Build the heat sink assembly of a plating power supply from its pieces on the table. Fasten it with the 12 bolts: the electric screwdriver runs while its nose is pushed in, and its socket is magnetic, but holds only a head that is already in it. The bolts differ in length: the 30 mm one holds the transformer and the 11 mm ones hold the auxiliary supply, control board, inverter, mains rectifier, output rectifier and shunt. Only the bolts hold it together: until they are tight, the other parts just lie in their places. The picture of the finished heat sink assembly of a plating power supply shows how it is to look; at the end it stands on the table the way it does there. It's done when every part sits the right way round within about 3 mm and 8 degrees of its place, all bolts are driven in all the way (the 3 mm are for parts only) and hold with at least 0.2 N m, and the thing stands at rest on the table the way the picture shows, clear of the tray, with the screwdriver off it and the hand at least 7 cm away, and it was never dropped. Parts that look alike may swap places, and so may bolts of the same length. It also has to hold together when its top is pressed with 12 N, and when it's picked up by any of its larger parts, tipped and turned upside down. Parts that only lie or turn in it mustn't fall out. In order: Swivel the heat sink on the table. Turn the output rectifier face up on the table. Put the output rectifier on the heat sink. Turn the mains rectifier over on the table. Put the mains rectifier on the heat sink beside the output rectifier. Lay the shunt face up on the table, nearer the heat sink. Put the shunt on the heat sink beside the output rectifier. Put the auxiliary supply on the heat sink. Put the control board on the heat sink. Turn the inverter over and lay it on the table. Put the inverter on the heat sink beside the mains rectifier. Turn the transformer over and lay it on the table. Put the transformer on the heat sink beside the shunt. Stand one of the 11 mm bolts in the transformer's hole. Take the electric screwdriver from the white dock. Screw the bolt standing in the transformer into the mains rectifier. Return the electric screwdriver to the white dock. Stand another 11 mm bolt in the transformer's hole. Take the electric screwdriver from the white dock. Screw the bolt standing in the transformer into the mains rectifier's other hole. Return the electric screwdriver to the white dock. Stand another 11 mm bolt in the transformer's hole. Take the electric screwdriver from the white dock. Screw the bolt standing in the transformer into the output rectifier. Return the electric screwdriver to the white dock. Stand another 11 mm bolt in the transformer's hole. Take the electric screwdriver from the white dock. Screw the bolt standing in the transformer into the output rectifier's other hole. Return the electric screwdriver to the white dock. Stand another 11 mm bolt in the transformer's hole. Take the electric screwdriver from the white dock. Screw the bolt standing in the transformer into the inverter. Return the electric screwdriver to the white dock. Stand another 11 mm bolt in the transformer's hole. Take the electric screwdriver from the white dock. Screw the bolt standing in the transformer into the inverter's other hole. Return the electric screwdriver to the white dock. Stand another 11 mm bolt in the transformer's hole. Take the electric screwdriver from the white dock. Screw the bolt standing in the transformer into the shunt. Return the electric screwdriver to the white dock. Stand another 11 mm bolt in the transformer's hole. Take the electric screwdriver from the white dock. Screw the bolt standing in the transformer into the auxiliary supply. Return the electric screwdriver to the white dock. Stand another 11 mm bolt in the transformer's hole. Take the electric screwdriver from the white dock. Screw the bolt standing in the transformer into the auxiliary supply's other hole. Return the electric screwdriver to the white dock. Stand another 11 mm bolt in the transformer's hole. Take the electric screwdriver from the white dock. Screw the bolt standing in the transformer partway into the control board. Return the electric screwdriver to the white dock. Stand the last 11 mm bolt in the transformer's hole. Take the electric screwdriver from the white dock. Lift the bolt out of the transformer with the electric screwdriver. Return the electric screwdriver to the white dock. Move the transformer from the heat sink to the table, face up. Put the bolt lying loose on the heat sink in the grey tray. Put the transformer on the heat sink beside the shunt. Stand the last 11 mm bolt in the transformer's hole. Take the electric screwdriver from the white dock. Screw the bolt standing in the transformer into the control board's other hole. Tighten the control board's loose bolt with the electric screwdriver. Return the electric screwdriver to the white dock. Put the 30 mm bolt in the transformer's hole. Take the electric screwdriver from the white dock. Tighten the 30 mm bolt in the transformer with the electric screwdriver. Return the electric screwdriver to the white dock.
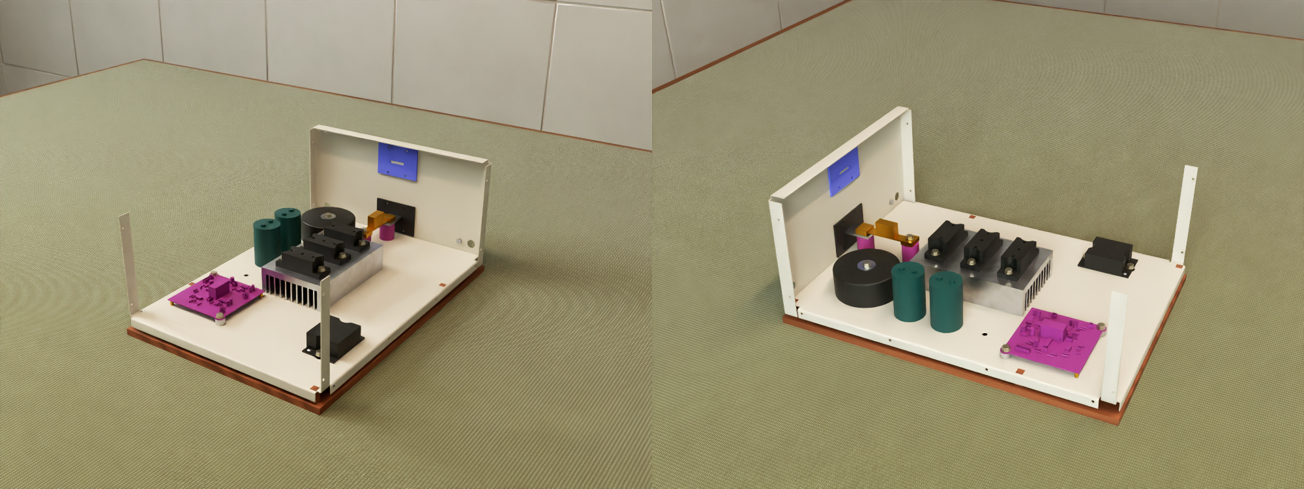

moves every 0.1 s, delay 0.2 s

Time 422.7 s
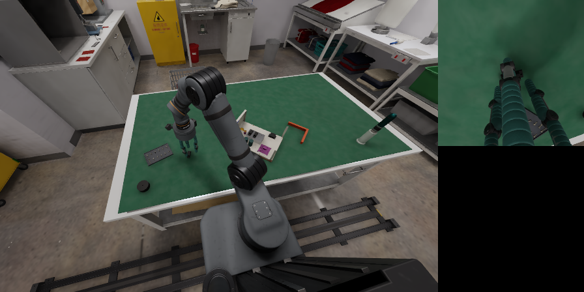C553 R461669372500600499545499411052e493555342

R500508500
R500504500500500500476
R500502500
R500501500
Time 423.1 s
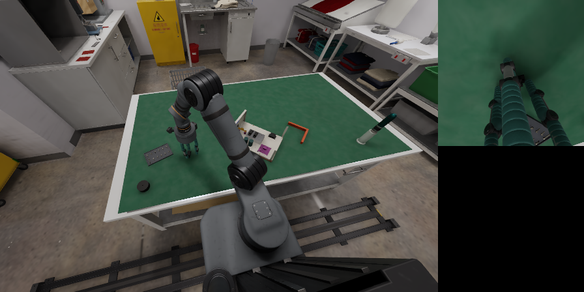C553 R461674372500600499545499411052e491557344

R500501500
hold
hold
hold
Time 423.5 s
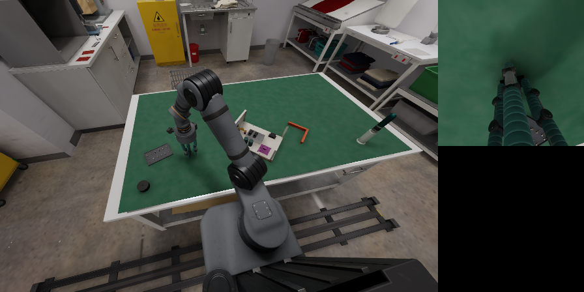C553 R461674372500600499545499411036e491558344

hold
R500500500500500500504
hold
hold
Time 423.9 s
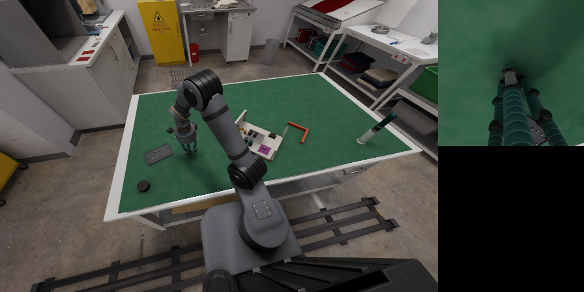C553 R461674372500600499545499411035e491558344

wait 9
R500497500
R501493500
R505484501
R509476502500501500500
R516468503500503500500
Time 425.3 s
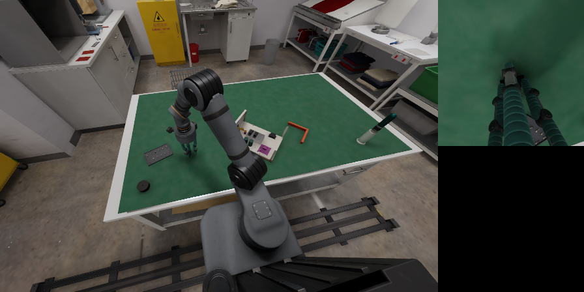C553 R461673372500600499545499411035e491557344

R523463504500504499500
R530465506500504499500
R535471507499504499500
R540481508499505499500
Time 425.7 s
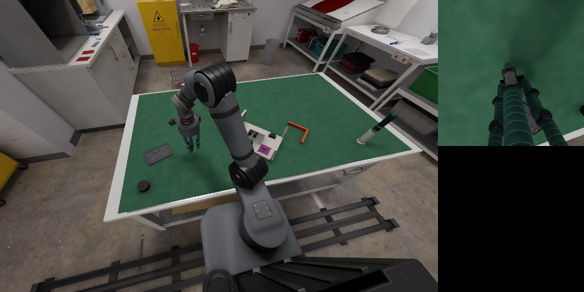C553 R467662373499600500543500410035e501550339

R546490509499507499500
R549496510500507500500
R550499511500507500500
R551500511500507499500
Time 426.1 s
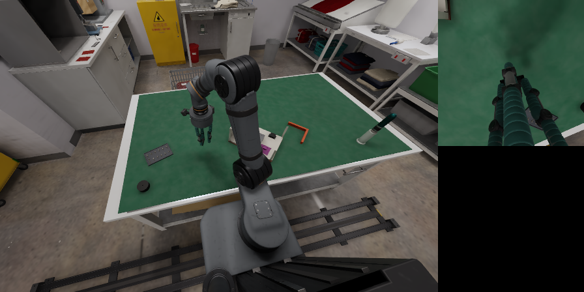C553 R485650377500600499535500406035e514545336

R551500511500507499500
R551499511500507499500
R552500511500507500500
R551500511500507500500
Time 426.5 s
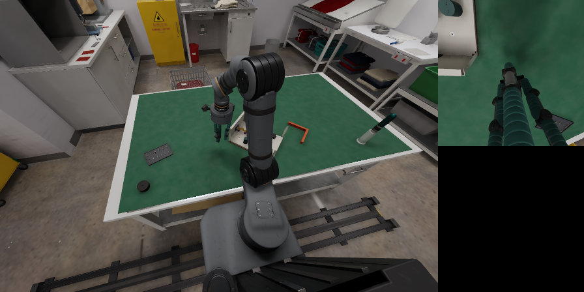C553 R505650381499600500526500403035e527544336

R551500511500507499500
R550500511500507499500
R550501511500507499500
R550502511500507499500
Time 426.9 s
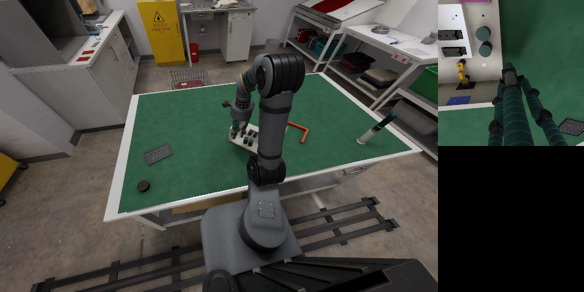C553 R530650386499600499514500401035e538544338

R549504511500507500500
R546508510501506500500
R542513509501506499500
R532516507501505499500
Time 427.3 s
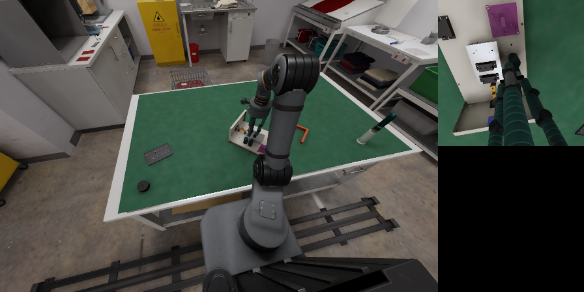C553 R552651391499600499503499400035e549546342

R521517505
R511514503501501499500
R503509500
R499504499
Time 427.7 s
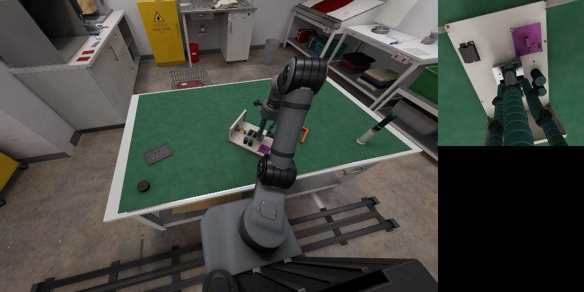C553 R565657394499600499496499400035e557550347

R499501500500500500500
hold
hold
hold
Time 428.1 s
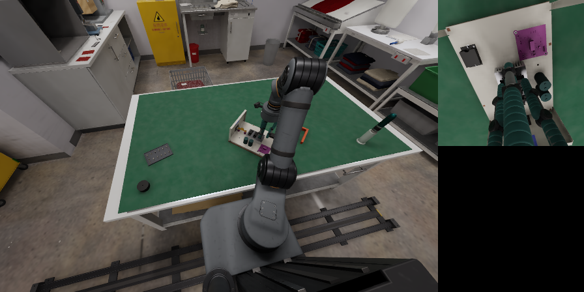C553 R567660395500600500496500400035e558550348

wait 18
R500501500
R501503500
R501504500
R501505500
R501505500
